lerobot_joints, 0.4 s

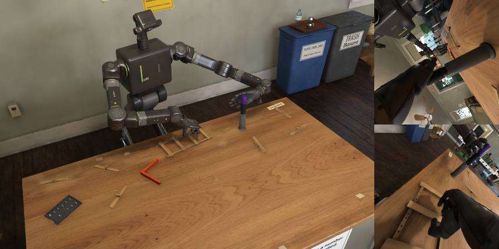R joints 73 24 -92 98 77 -46 -11, 404 53 798, -1 0 -100, 11 99 0, 20, tips 17 22 107, 17 71 108, 6 43 74, -10 40 66, -21 39 59. L joints 40 53 -26 53 -37 93 4, 528 374 921, 75 -64 -15, 64 76 -8, 30, tips 55 -104 74, 27 -144 97, 4 -154 102, -18 -145 97, -40 -123 85. Torso joints 269. Base. Camera 1680 -773 2001, -68 43 -59, 56 83 -5
{"right_j1.pos": 73.1, "right_j2.pos": 24.1, "right_j3.pos": -92.0, "right_j4.pos": 98.2, "right_j5.pos": 76.7, "right_j6.pos": -46.3, "right_j7.pos": -10.7, "right_grip.pos": 21, "right_thumb_x.pos": 17.2, "right_thumb_y.pos": 22.2, "right_thumb_z.pos": 106.9, "right_index_x.pos": 16.9, "right_index_y.pos": 71.3, "right_index_z.pos": 107.5, "right_middle_x.pos": 6.5, "right_middle_y.pos": 43.4, "right_middle_z.pos": 73.9, "right_ring_x.pos": -9.6, "right_ring_y.pos": 40.4, "right_ring_z.pos": 65.7, "right_little_x.pos": -21.0, "right_little_y.pos": 39.4, "right_little_z.pos": 59.4, "left_j1.pos": 40.4, "left_j2.pos": 52.9, "left_j3.pos": -26.0, "left_j4.pos": 52.9, "left_j5.pos": -37.3, "left_j6.pos": 92.9, "left_j7.pos": 3.8, "left_grip.pos": 31, "left_thumb_x.pos": 55.1, "left_thumb_y.pos": -103.7, "left_thumb_z.pos": 74.1, "left_index_x.pos": 26.6, "left_index_y.pos": -143.5, "left_index_z.pos": 96.7, "left_middle_x.pos": 4.0, "left_middle_y.pos": -153.6, "left_middle_z.pos": 101.6, "left_ring_x.pos": -17.6, "left_ring_y.pos": -144.9, "left_ring_z.pos": 97.5, "left_little_x.pos": -39.7, "left_little_y.pos": -123.2, "left_little_z.pos": 84.9, "t1.pos": 268.6, "forward.pos": 0.0, "left.pos": 0.0, "turn_left.pos": 0.0}

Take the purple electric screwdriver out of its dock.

{"right_j1.pos": 73.1, "right_j2.pos": 24.1, "right_j3.pos": -92.0, "right_j4.pos": 98.3, "right_j5.pos": 76.7, "right_j6.pos": -46.3, "right_j7.pos": -10.7, "right_grip.pos": 21, "right_thumb_x.pos": 17.2, "right_thumb_y.pos": 22.2, "right_thumb_z.pos": 106.9, "right_index_x.pos": 17.0, "right_index_y.pos": 71.5, "right_index_z.pos": 107.5, "right_middle_x.pos": 6.5, "right_middle_y.pos": 44.1, "right_middle_z.pos": 73.5, "right_ring_x.pos": -9.6, "right_ring_y.pos": 40.2, "right_ring_z.pos": 65.1, "right_little_x.pos": -21.6, "right_little_y.pos": 39.4, "right_little_z.pos": 59.3, "left_j1.pos": 42.4, "left_j2.pos": 51.6, "left_j3.pos": -26.8, "left_j4.pos": 50.6, "left_j5.pos": -38.4, "left_j6.pos": 93.4, "left_j7.pos": 3.7, "left_grip.pos": 31, "left_thumb_x.pos": 55.2, "left_thumb_y.pos": -103.6, "left_thumb_z.pos": 74.1, "left_index_x.pos": 26.6, "left_index_y.pos": -143.5, "left_index_z.pos": 96.8, "left_middle_x.pos": 4.0, "left_middle_y.pos": -153.6, "left_middle_z.pos": 101.5, "left_ring_x.pos": -18.1, "left_ring_y.pos": -144.6, "left_ring_z.pos": 97.3, "left_little_x.pos": -39.8, "left_little_y.pos": -123.0, "left_little_z.pos": 84.6, "t1.pos": 268.6, "forward.pos": -0.2, "left.pos": -0.1, "turn_left.pos": 0.0}
